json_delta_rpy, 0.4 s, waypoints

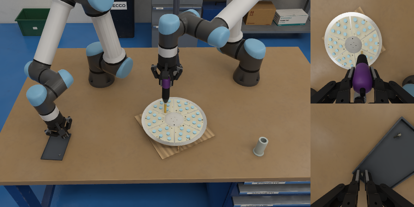R 484 -541 30, -10 14 -99, 55 -82 -17, 10. L 381 -69 253, 1 0 -100, -13 -99 0, 35. Camera 1305 -138 1034, -71 2 -70, 2 100 0

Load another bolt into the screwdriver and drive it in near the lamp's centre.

{"right": {"position": {"x": 0.1, "y": -0.1, "z": 0.0}, "rotation": {"roll": 0.0, "pitch": -0.1, "yaw": 0.8}}, "left": {"position": {"x": 0.1, "y": -0.1, "z": -3.2}, "rotation": {"roll": 0.1, "pitch": -0.5, "yaw": 0.0}, "grip": 0.29}}
